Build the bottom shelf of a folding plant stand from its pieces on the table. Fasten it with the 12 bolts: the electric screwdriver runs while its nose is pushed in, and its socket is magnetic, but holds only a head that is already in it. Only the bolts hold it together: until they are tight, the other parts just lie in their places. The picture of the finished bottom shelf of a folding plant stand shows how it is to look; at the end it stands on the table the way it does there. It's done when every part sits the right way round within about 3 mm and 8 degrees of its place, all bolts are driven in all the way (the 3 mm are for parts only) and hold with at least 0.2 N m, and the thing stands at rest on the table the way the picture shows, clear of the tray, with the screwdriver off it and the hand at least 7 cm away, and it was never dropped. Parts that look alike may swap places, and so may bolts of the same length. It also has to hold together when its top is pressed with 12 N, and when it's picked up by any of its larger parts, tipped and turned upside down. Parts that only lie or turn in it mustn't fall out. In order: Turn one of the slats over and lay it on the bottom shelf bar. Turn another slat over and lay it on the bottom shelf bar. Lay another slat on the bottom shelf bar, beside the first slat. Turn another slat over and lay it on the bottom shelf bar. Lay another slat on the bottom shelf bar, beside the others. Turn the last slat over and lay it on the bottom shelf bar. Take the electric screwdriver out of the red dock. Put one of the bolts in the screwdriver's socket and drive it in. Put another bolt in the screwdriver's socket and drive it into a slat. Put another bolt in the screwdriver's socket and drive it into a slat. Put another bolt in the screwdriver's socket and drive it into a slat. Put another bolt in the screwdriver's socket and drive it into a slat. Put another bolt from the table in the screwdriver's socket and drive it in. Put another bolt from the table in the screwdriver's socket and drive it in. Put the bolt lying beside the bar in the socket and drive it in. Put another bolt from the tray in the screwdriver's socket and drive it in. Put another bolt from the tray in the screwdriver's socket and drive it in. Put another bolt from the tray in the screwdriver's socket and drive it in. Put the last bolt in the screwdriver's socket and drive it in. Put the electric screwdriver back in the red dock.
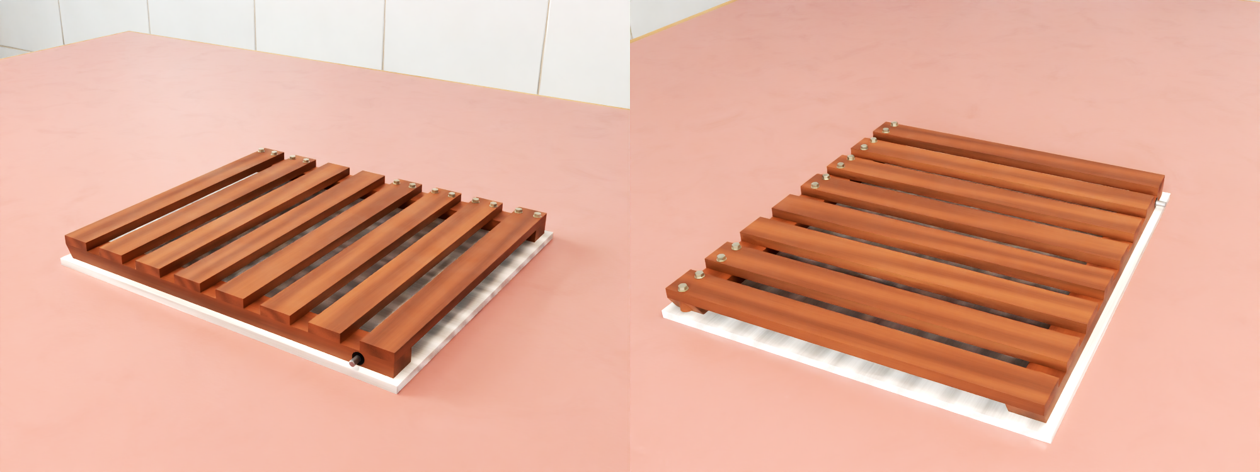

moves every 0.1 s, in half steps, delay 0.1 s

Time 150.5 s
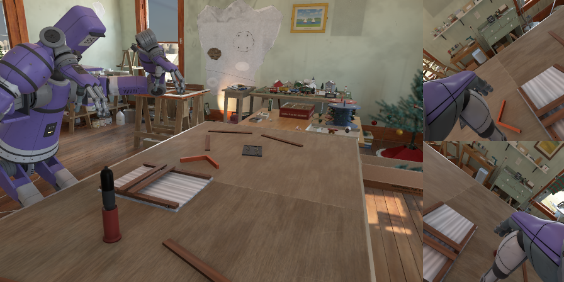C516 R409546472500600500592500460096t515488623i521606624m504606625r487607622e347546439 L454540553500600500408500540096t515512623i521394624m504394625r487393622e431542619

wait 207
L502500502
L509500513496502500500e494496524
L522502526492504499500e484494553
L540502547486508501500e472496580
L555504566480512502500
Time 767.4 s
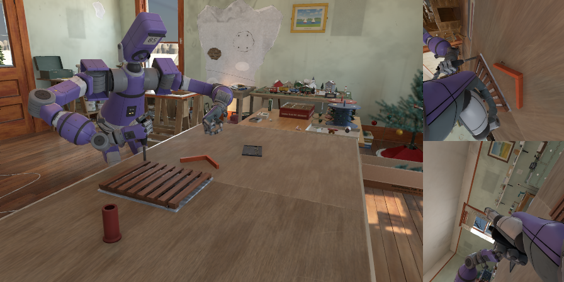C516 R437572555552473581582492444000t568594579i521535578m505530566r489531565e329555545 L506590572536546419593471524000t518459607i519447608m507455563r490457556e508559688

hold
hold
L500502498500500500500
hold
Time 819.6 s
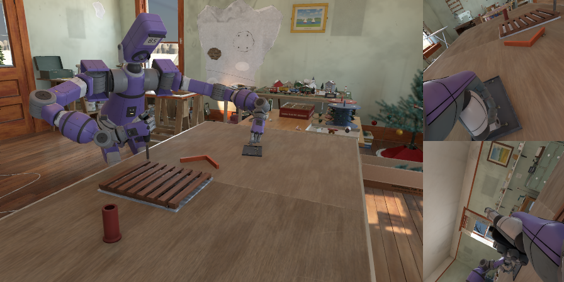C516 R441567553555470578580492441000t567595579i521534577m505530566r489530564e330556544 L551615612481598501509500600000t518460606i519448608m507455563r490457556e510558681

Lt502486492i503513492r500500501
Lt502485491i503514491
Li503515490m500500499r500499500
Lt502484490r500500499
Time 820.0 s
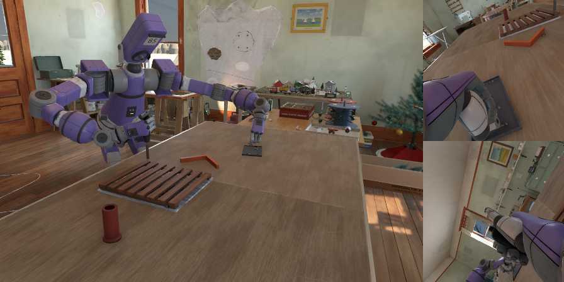C516 R441567553555470578580492441000t567595579i521534577m505530566r489530564e330556544 L551615612481598501509500600000t518460606i519448608m507455564r490457557e510558681

hold
hold
hold
Li503515489
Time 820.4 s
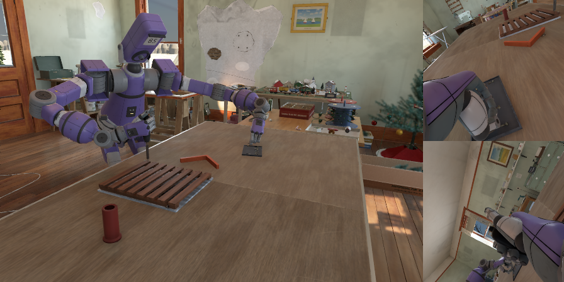C516 R441567553555470578580492441000t567595579i521534577m505530566r489530564e330556544 L551615612481598501509500600000t518460606i519448608m507455563r490457556e510558681

hold
hold
hold
hold
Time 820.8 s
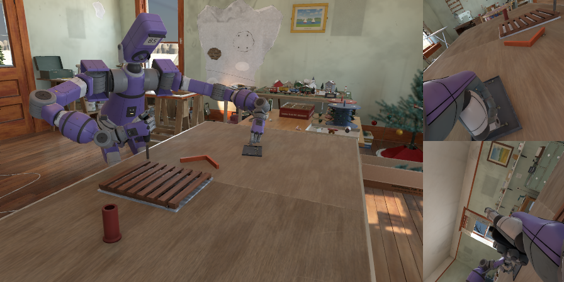C516 R441567553555470578580492441000t567595579i521534577m505530566r489530564e330556544 L551615612481598501509500600000t518460606i519448608m507455563r490457556e510558681

hold
hold
hold
hold
hold
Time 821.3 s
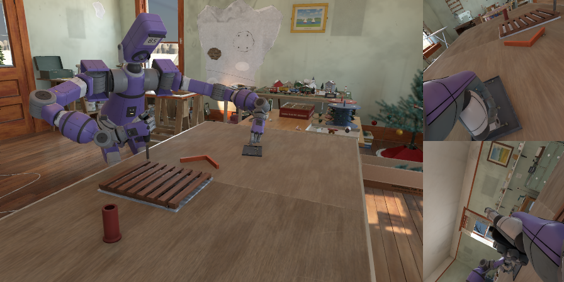C516 R441567553555470578580492441000t567595579i521534577m505530566r489530564e330556544 L551615612481598501509500600000t518460606i519448608m507455563r490457556e510558681

hold
hold
hold
hold
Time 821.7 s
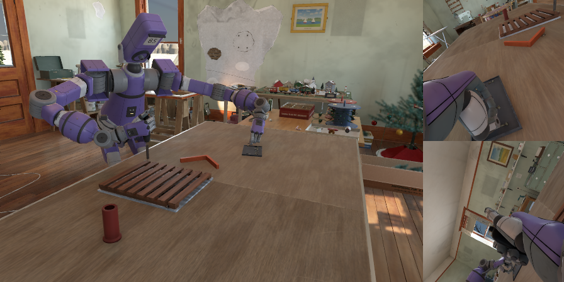C516 R441567553555470578580492441000t567595579i521534577m505530566r489530564e330556544 L551615612481598501509500600000t518460606i519448608m507455563r490457556e510558681

hold
hold
hold
hold
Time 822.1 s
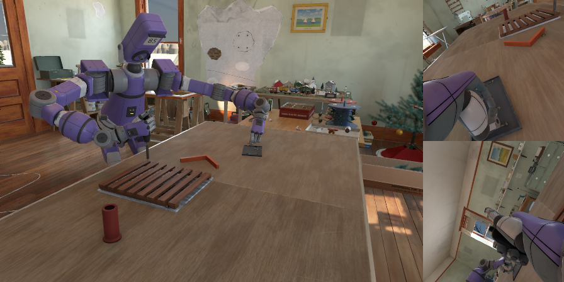C516 R441567553555470578580492441000t567595579i521534577m505530566r489530564e330556544 L551615612481598501509500600000t518460606i519448608m507455563r490457556e510558681

hold
hold
hold
hold
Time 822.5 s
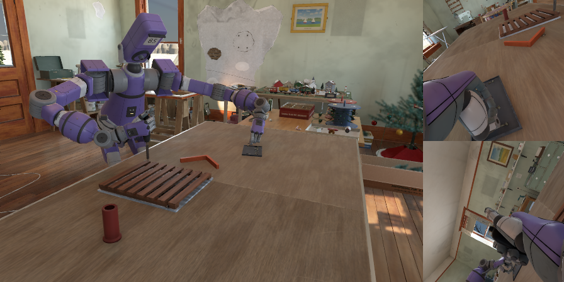C516 R441567553555470578580492441000t567595579i521534577m505530566r489530564e330556544 L551615612481598501509500600000t518460606i519448608m507455563r490457556e510558681

hold
hold
hold
hold
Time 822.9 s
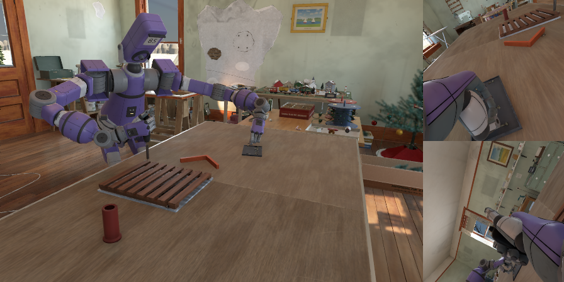C516 R441567553555470578580492441000t567595579i521534577m505530566r489530564e330556544 L551615612481598501509500600000t518460606i519448608m507455563r490457556e510558681

hold
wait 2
R500500502 L500494500
R500504502 L500482500e502484502
R500510500 L488468495500498504500
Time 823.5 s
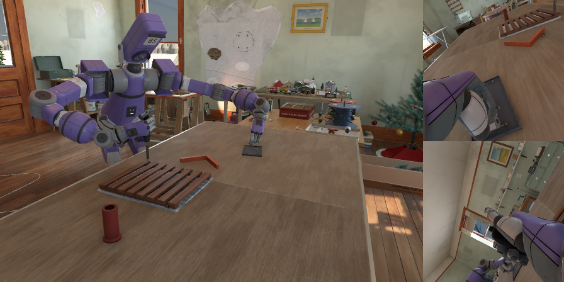C516 R441568553555470578580492441000t567595579i521534577m505530566r489530564e330556544 L551615612481598501509500600000t518460606i519448608m507455563r490457556e510558681

R502512500 L467458487499494514500
R502514500 L443458480498490524500
R500512500 L430466473498488530500
R500516500 L422476470497486534500
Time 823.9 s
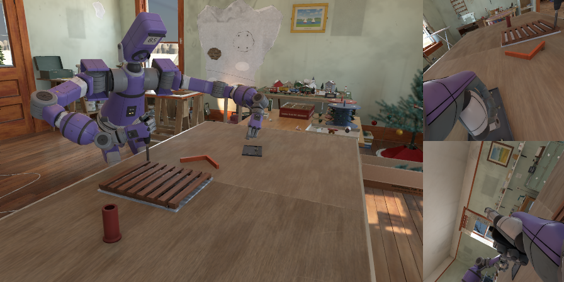C516 R441569553555470578580492441000t567595579i521534577m505530566r489530564e331557544 L546608610474597500506501600000t518460606i519448608m507455563r490457556e510554684

R500518498 L422480470495486536500
R500516498 L420478470495486536500
L418480470497486534500
L414480467497484536500e496496522
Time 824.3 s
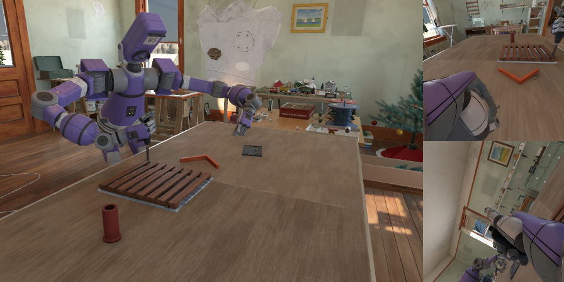C516 R441571553555472579580491441000t567595579i521535578m505530566r489530564e332557544 L526601603449586493494504600000t518460606i519448608m507455563r490457556e509555689

R500516496 L416478467495484536500
L416478467495486536500
L416480465495486536500
R498514498 L416480465495484534500
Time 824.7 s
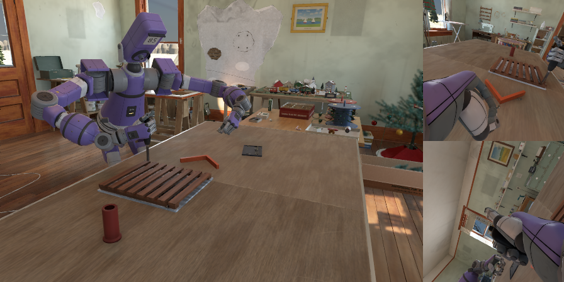C516 R441571553555472579580491441000t567595579i521535578m505530566r489530564e332557544 L507596596430570485482503598000t518460606i519448608m507455563r490457556e508555693

R498514498 L416480467495484534500
L420482470497486534500
L420482468497486536500e498508500
L418482468495486536500
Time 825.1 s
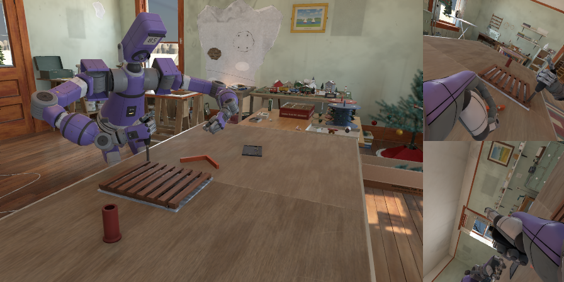C516 R441571554555472579580491441000t567595579i521535578m505530566r489530564e331557544 L491591589419553475472501596000t517460606i519449608m507455563r490457556e507557695

R498514496 L422482470496486532500
L432484475498488528500t503484489
R498516498 L451488480498490520500
L471496488499494514500
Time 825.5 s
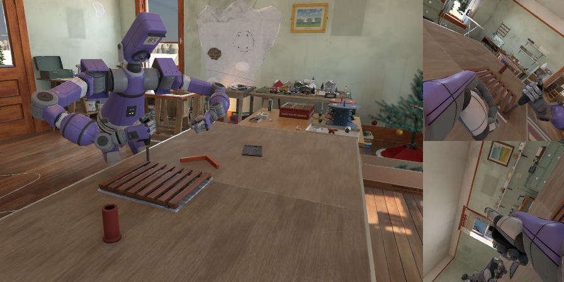C516 R441571553555472579580491441000t567595579i521535578m505530566r489530564e332557544 L473586582411530466462495593000t517460606i519449608m507455563r490457556e507560694

L487500493
hold
Li503514490
L502500500
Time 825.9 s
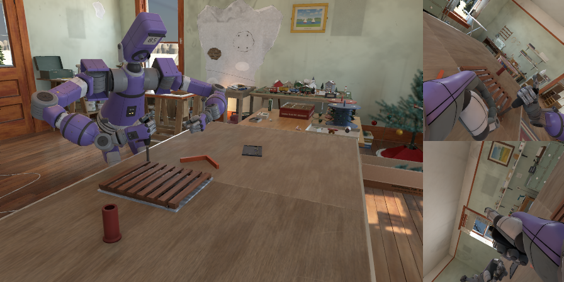C516 R441571554555472579580491441000t567595579i521535578m505530566r489530564e332557544 L467585580410523462460492591000t517460606i519449608m507455563r490457556e506561693

R500516498
hold
hold
R498516496
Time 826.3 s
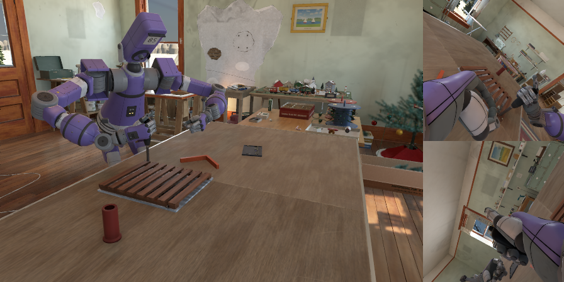C516 R441571554555472579580491441000t567595579i521535578m505530566r489530564e332558544 L468585580410523462460492591000t517460606i519449608m507455563r490457556e506561693

hold
hold
hold
hold
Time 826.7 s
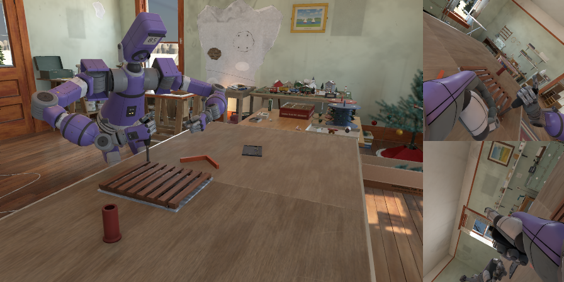C516 R441572554555472579580491441000t567595579i521535578m505530566r489530564e332558544 L468585580410523462460492591000t517460606i519449608m507455563r490457556e506561693

hold
R498514496
hold
hold
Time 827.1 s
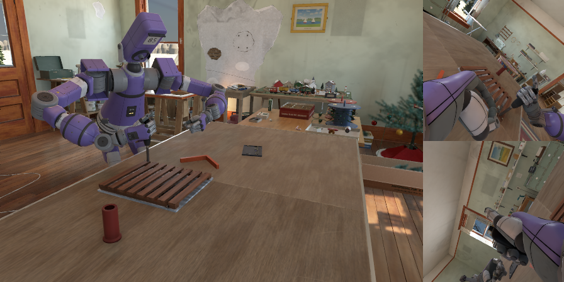C516 R441572554555472579580491441000t567595579i521535578m505530566r489530564e332558544 L468585580410523462460492591000t517460606i519449608m507455563r490457556e506561693

hold
hold
hold
hold
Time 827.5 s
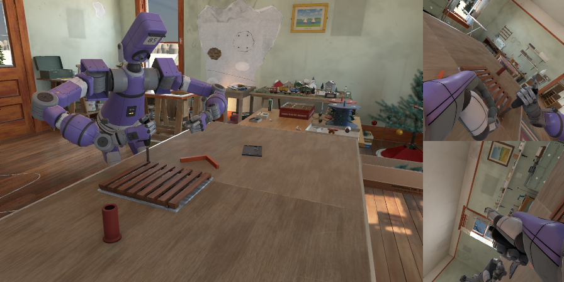C516 R441572554555472579580491441000t567595579i521535578m505530566r489530564e332558544 L468585580410523462460492591000t517460606i519449608m507455563r490457556e506561693

hold
hold
hold
hold
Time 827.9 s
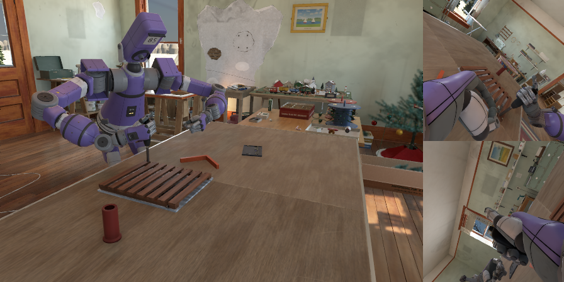C516 R441572553555472579580491441000t567595579i521534577m505530566r489530564e332558544 L468585580410523462460492591000t517460606i519449608m507455563r490457556e506561693

hold
Rm500501497
hold
hold
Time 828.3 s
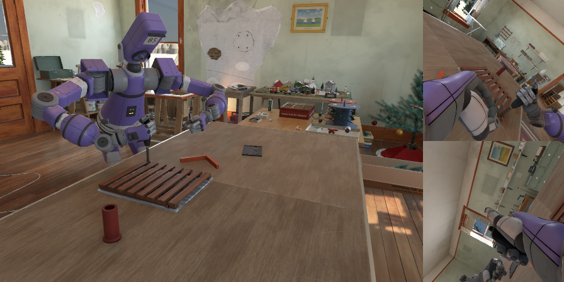C516 R441572553555472579580491441000t567595579i521535578m505530566r489530564e332558544 L468585580410523462460492591000t517460606i519449608m507455563r490457556e506561693

hold
hold
R498508498504498500500
R498504498504496500500
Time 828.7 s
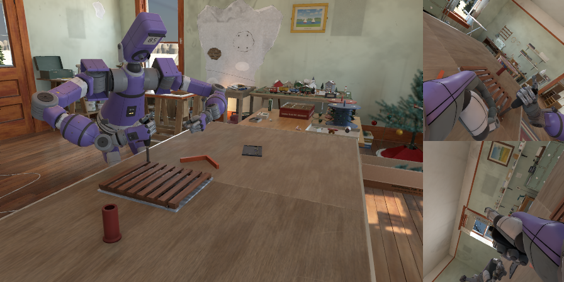C516 R441572553555472579580491441000t567595579i521535578m505530566r489530564e332558544 L468585580410523462460492591000t517460606i519449608m507455563r490457556e506561693

R498500498502496502500
R496498498502496502500
hold
hold
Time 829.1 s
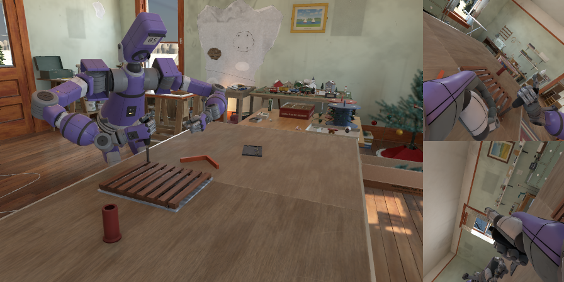C516 R441571553552472580582492444000t567595579i521535578m505530566r489530564e332557544 L468585580410523462460492591000t517460606i519449608m507455563r490457556e506561693

R500504500
hold
Li503513490
hold
hold
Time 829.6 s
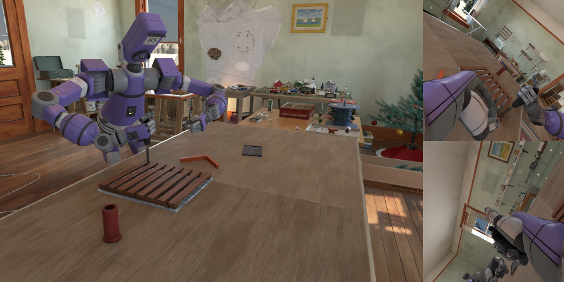C516 R441571553552471580582492444000t567595579i521535578m505530566r489530564e332557544 L468585580410523462460492591000t517460606i519449608m507455563r490457556e506561693

hold
R498502500
R498496500
hold
R500494500
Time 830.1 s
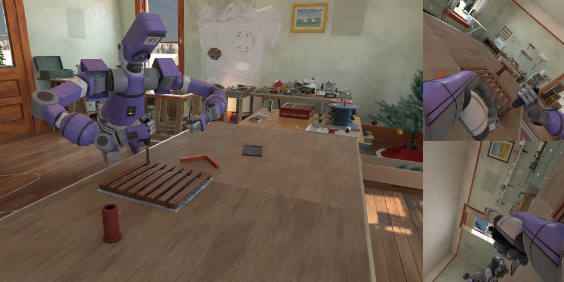C516 R440571553552471580582492444000t567595579i521534577m505530566r489530564e332557544 L468585580410523462460492591000t517460606i519449608m507455563r490457556e506561693

R500496500500500500500
hold
Rr500501498
hold
Li503513491
hold
R500498500
R502496500500504502500 Lt504484488
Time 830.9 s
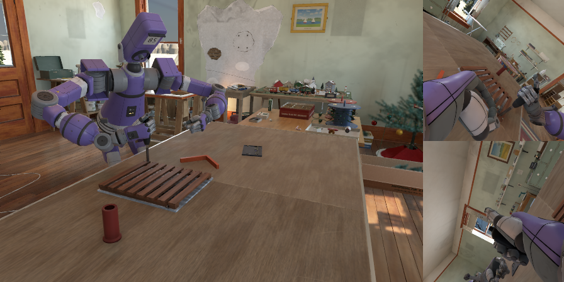C516 R440570553552470580582492444000t567595579i521534577m505530566r489530564e332557544 L468585580410523462460492591000t517460606i519449608m507455563r490457556e506561693

R502494500
hold
R500496500498502500500
hold
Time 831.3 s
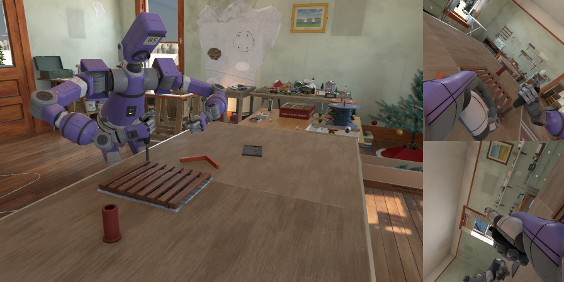C516 R441570553553471579581493442000t567595579i521534577m505530566r489530564e331557544 L468585580410523462460492591000t518460606i519449608m507455563r490457556e506561693

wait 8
Lt503483488
hold
hold
hold
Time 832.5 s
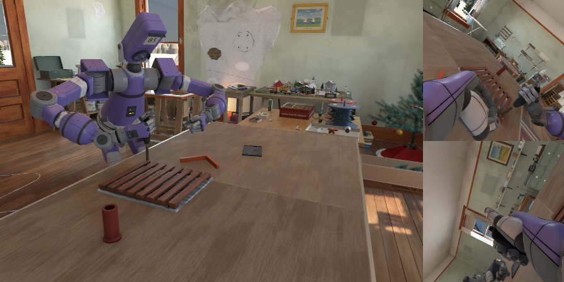C516 R441569553554471579581492442000t567595579i521534577m505530566r489530564e331557544 L468585580410523462460492591000t518460606i519449608m507455563r490457556e506561693

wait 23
R500494500
R500482500
R502464504500500498500
R505440508502500496500
R511426519505502492500e494482498
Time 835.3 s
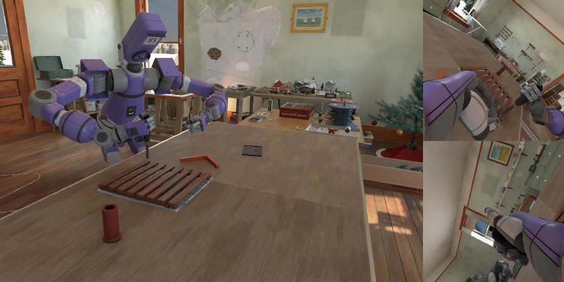C516 R441567553554471579581492442000t567595579i521534577m505530566r489530564e330555544 L468585580410523462460492591000t518460606i519449608m507455563r490457556e506561693

R519422534509504485500
R527422546515506481500 L500500500
R530422554518506477500
R530426556516506477500e536532497
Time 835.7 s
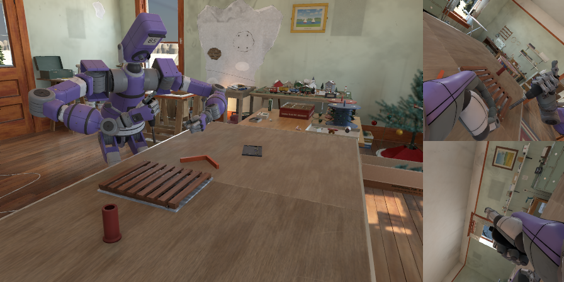C516 R445549560552459575578488439000t567595579i521534577m505530566r489530564e331555544 L468585580410523462460492591000t518460606i519449608m507455563r490457556e506561693

R530428554516506477500
R530432552518506477500
R528446550516506479500
R529468544511504485500e560536505
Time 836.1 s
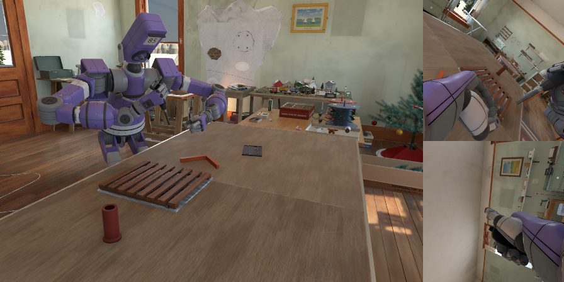C516 R450535570547444568574483435000t567595579i521534577m505530566r489530564e340563544 L468585580410523462460492591000t518460606i519449608m507455563r490457556e506561693

R524502532507502490500
R518526521
R513532511
R510524505500500500500
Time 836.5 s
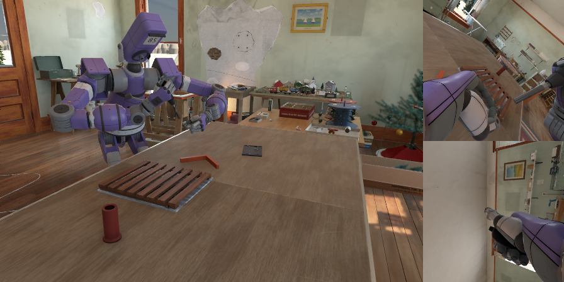C516 R455530578543434562571481432000t567595579i521534577m505530566r489530564e350570545 L468585580410523462460492591000t518460606i519449608m507455563r490457556e506561693

hold
hold
R500500500
hold
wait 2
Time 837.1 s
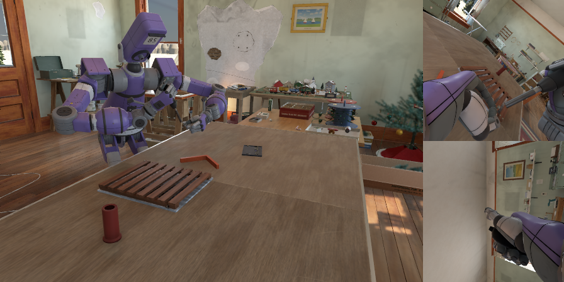C516 R457535579543434562571481432000t567595579i521534577m505530566r489530564e351572546 L468585580410523462460492591000t518460606i519449608m507455563r490457556e506561693

hold
hold
hold
Li503513492
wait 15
Lt504483487
hold
hold
Lt503483487
hold
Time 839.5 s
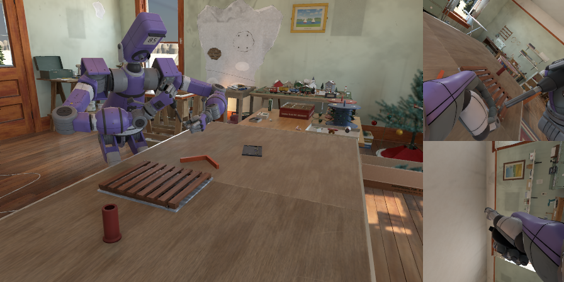C516 R457535579543434562571481432000t567595579i521534577m505530566r489530564e351572546 L468585580410523462460492591000t518460607i519449608m507455563r490457556e506561693

hold
hold
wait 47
L496498500498496498500
L494494500496492498500
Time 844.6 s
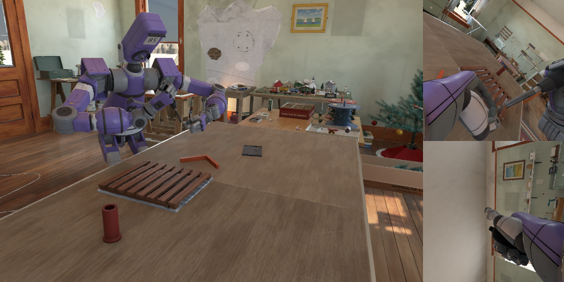C516 R457535579543434562571481432000t567595579i521534577m505530566r489530564e351572546 L468585580410523462460492591000t518460607i519449608m507455563r490457556e506561693

L492494501496490498500
L490494499496490498500
L492494499498494500500
L496494500
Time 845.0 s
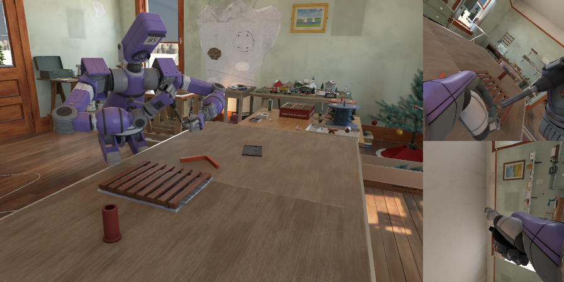C516 R457535579543434562571481432000t567595579i521534577m505530566r489530564e351572546 L466584580413523456454495588000t518460607i519449608m507455563r490457556e506560695

L498496500500502500500
L500498498502504500500
L500498498
L498498500500502502500
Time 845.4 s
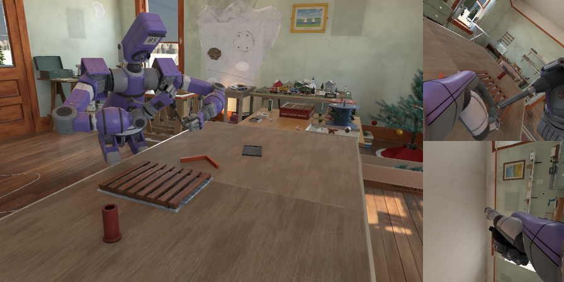C516 R457535579543434562571481432000t567595579i521534577m505530566r489530564e351572546 L466583579413523457454494589000t518460607i519449608m507455563r490457556e507560695

L498498502500502502500
L498500500
L498500496
L498500494500502500500
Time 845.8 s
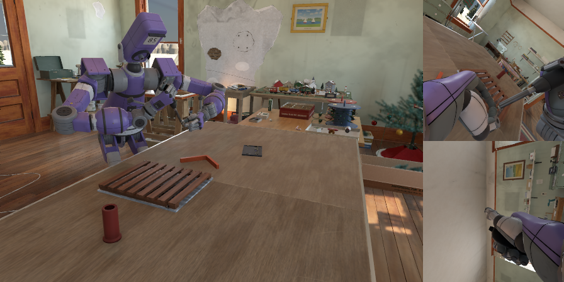C516 R457535579543434562571482432000t567595579i521534577m505530565r489530563e351572546 L465583579412523458455494589000t518460606i519449608m507455563r490457556e506560694

L500500496
R500500502 L502498498502502500500
L504498502
L506496502
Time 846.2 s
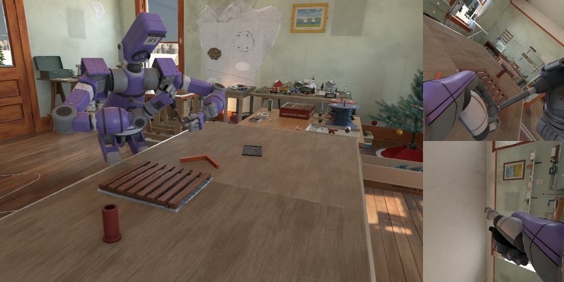C516 R457535579543435562571481432000t567595579i521534577m505530565r489530563e351572546 L466583579412523459456493590000t518460607i519449608m507455563r490457556e507560693

L504496504
L502496506500502500500
L498498506
L496500502
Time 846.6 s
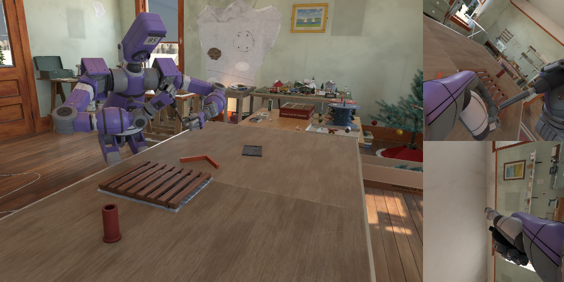C516 R457534579542434562571481432000t567595579i521534577m505530566r489530564e351572546 L466582580411523460457493590000t518460607i519449608m507455563r490457556e507559694

L496502500
L496502498500502500500
L496500496
L498500496502502500500
